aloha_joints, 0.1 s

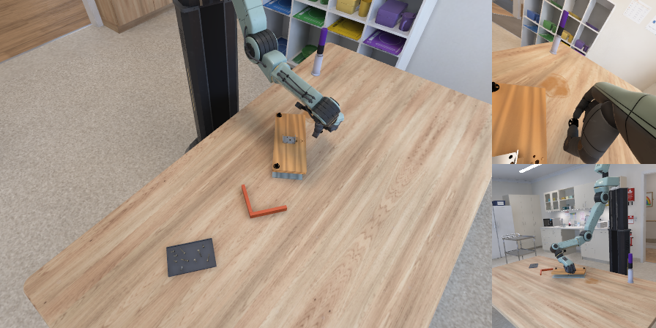R joints -8 26 60 35 -101 -98, 534 172 67, -13 -3 -99, -36 93 2, 7, tips 22 37 129, 24 73 131, 8 53 82, -13 49 73. Torso joints 744. Base. Camera 1158 -508 945, -55 30 -78, 48 88 0
[-0.135, 0.456, 1.046, 0.616, -1.759, -1.719, 0.06, 0.022, 0.037, 0.129, 0.024, 0.073, 0.131, 0.008, 0.053, 0.082, -0.013, 0.049, 0.073, 0.744, 0.000, 0.000, 0.000]

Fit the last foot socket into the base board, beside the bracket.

[-0.094, 0.535, 0.933, 0.553, -1.833, -1.879, 0.03, 0.022, 0.039, 0.128, 0.024, 0.071, 0.130, 0.008, 0.053, 0.083, -0.013, 0.049, 0.073, 0.744, 0.000, 0.000, 0.000]
